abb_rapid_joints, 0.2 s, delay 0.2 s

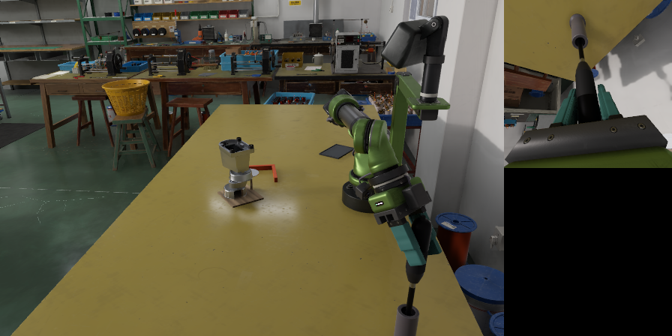R joints -59 55 57 50 -42 76 -62, -12 631 234, -42 39 -82, -70 -71 2, 37. Camera 173 1244 648, 16 -91 -39, -99 -16 -4
MoveAbsJ [-59.5,54.8,57.3,50.1,-42.0,75.9,-61.7], vmax, fine, tool0;
g_MoveTo 36.8;

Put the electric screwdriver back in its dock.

MoveAbsJ [-57.0,57.2,57.1,57.5,-40.4,66.6,-59.0], vmax, fine, tool0;
g_MoveTo 0.2;
